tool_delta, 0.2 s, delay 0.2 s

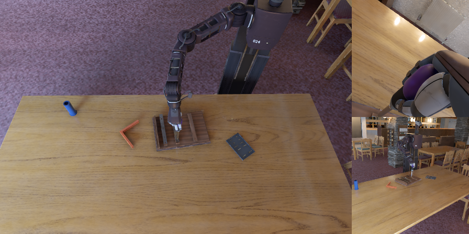R 34 955 540, 15 99 1, -6 1 -100, 22, tips 13 21 104, 19 54 104, 5 57 104, -8 36 47, -18 35 43. Base. Camera 1180, 1 85 52, 100 -2 0

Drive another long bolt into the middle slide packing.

R495501513500500500485t501514496i499495498m499492497r500499500l500499501 B500500500
